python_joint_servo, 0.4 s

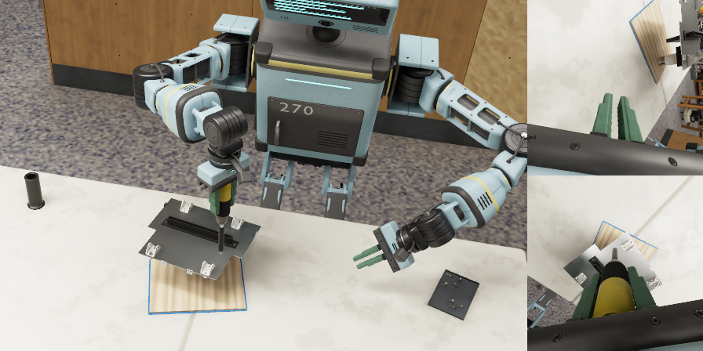R joints 120 27 -84 77 -85 101 -4, 569 -163 317, -1 0 -100, 82 -58 -1, 35. L joints 103 57 -106 102 -51 40 -16, 470 172 121, 2 -74 -67, -54 -57 62, 9. Torso joints 443. Base. Camera 1718 47 1291, -79 -8 -60, -16 98 7
right.servo_j([2.099, 0.475, -1.466, 1.353, -1.481, 1.763, -0.068])
right.gripper.move(0.035)
left.servo_j([1.804, 0.996, -1.845, 1.783, -0.896, 0.700, -0.274])
left.gripper.move(0.009)
torso.move(0.443)
base.move(0.000, 0.000, 0.000)

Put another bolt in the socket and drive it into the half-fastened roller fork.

right.servo_j([2.080, 0.503, -1.475, 1.322, -1.504, 1.747, -0.131])
right.gripper.move(0.025)
left.servo_j([2.021, 1.059, -2.090, 1.784, -1.122, 0.806, 0.393])
